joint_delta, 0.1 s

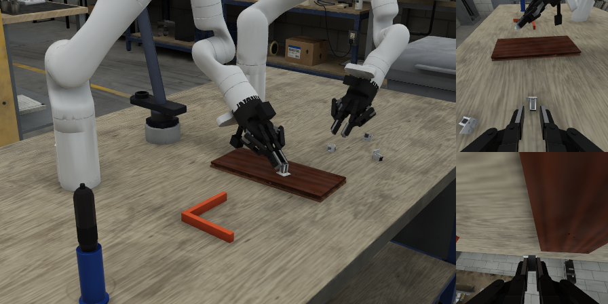R joints 64 44 -3 125 93 50 21, 428 -58 78, 74 -15 -65, 12 99 -10, 12. L joints -41 52 -24 114 -34 46 145, 418 271 59, -5 -74 -68, -100 7 0, 25. Camera 1074 -1027 571, -58 72 -38, 77 63 1

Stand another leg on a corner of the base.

R534529490503584513412488
